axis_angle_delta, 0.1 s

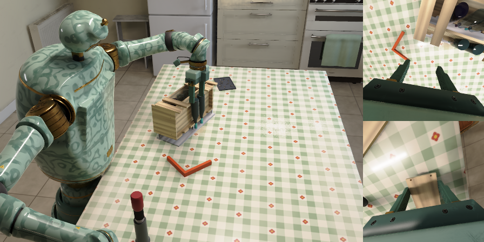R 370 -567 805, 0 1 -100, -15 -99 -1, 70. L 471 206 1000, -3 -9 -100, 33 94 -10, 67. Base. Camera 698 -1089 1723, -19 82 -54, 98 20 -4

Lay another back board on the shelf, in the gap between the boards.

right position: 0.1 0.3 4.9; rotation: 0.49 -0.02 0.87 5.2; gripper: 6.7
left position: -0.3 -1.6 1.0; rotation: -0.87 0.16 0.47 13.7; gripper: 8.1
